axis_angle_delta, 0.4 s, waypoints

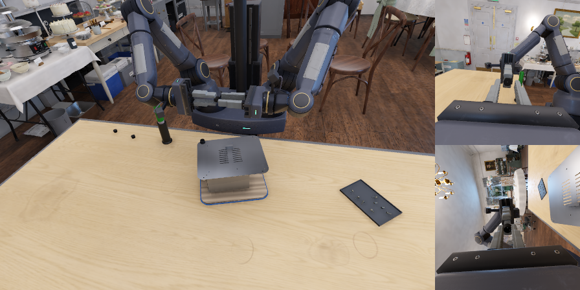R 412 -7 300, 0 100 0, -1 0 -100, 17. L 412 30 301, 0 -100 0, -100 0 0, 30. Camera 1000 199 657, -71 -25 -66, -26 96 -8

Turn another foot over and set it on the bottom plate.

right position: 4.9 -0.8 -4.0; rotation: -1.00 -0.01 0.01 25.5; gripper: 1.2
left position: 1.1 7.7 -2.0; rotation: 0.70 -0.70 -0.13 24.9
